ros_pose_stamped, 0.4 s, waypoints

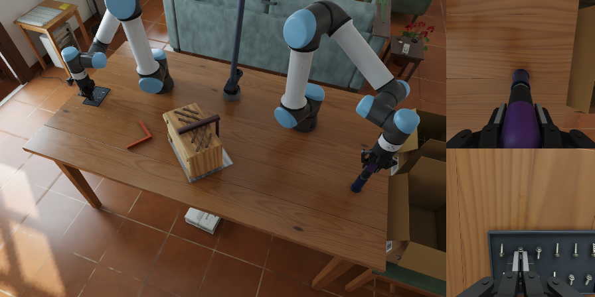R 305 -729 28, 0 0 -100, -100 -10 0, 2. L 380 722 177, 1 -1 -100, 0 100 -1, 36. Camera 1204 375 1169, -57 -20 -80, -34 94 0
right_pose: {position: {x: 0.3047, y: -0.7290, z: 0.0281}, orientation: {x: -0.740, y: 0.673, z: 0.001, w: 0.000}}
right_gripper: {position: 0.0021}
left_pose: {position: {x: 0.3798, y: 0.7219, z: 0.1767}, orientation: {x: 0.002, y: 1.000, z: -0.003, w: 0.003}}
left_gripper: {position: 0.0355}

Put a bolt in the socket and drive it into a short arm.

right_pose: {position: {x: 0.3115, y: -0.7131, z: 0.0434}, orientation: {x: -0.740, y: 0.673, z: 0.001, w: 0.000}}
right_gripper: {position: 0.0005}
left_pose: {position: {x: 0.3810, y: 0.7220, z: 0.1903}, orientation: {x: 0.002, y: 1.000, z: -0.002, w: 0.003}}
left_gripper: {position: 0.0257}
